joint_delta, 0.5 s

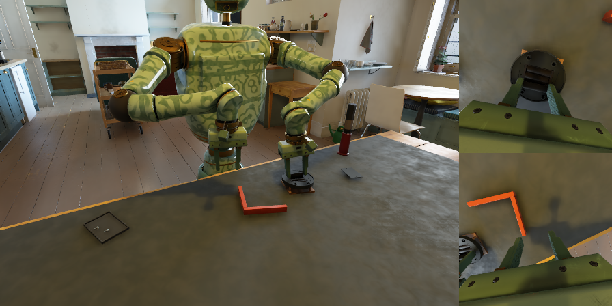R joints 67 43 -72 114 108 -117 -53, 427 -180 878, 0 0 -100, -35 -94 0, 52. L joints 86 16 -105 89 101 -92 -95, 471 70 811, 4 12 -99, -34 -93 -12, 49. Torso joints 310. Base. Camera 1074 -507 1252, -81 42 -41, 46 89 -1

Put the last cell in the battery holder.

L480528524506490539456494
